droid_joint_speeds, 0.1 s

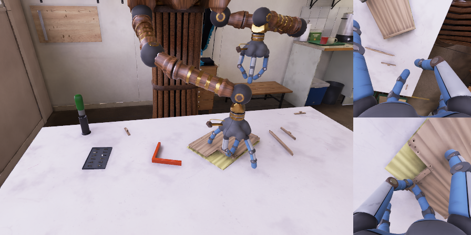R joints 3 74 -96 58 79 -77 -66, 767 88 37, -1 0 -100, -54 84 0, 2, tips 0 -11 177, 116 0 177, 0 11 178, -115 0 177. L joints 70 83 -83 137 90 -99 126, 479 288 291, 0 -1 -100, -50 -87 0, 25, tips 0 22 179, 146 0 157, 0 -22 179, -146 0 158. Torso joints 337. Base. Camera 1467 -303 629, -86 17 -48, 19 98 1

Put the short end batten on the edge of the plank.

[0.03, 0.00, 0.00, 0.06, -0.01, -0.01, 0.03, 1.00, 0.000, 0.000, 0.000, 0.000, 0.000, 0.000, 0.000, 0.000, 0.000, 0.000, 0.000, 0.000, 0.00, 0.00, 0.00, 0.00, 0.00, 0.00, 0.00, 0.87, 0.000, 0.000, 0.000, 0.000, 0.000, 0.000, 0.000, 0.000, 0.000, 0.000, 0.000, 0.000, 0.000, 0.000, 0.000, 0.00]
